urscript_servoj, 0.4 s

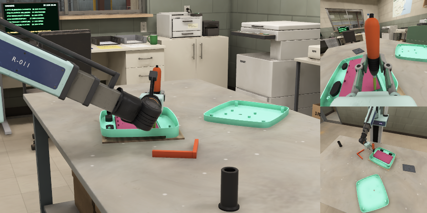R joints 5 62 51 51 105 -69 62, 658 150 151, 51 86 5, 86 -51 -6, 29. Torso joints 675. Base. Camera 56 -1239 473, 40 89 -23, 91 -41 -1
servoj([0.0844, 1.0776, 0.051, 0.051, 1.8275, -1.2014, 1.0789])
rq_move(178)
set_torso([0.675])
set_base([0.000, 0.000, 0.0000])

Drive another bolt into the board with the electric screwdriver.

servoj([0.0850, 1.0818, 0.051, 0.051, 1.8153, -1.1953, 1.0764])
rq_move(255)
set_base([0.000, 0.000, -0.0001])
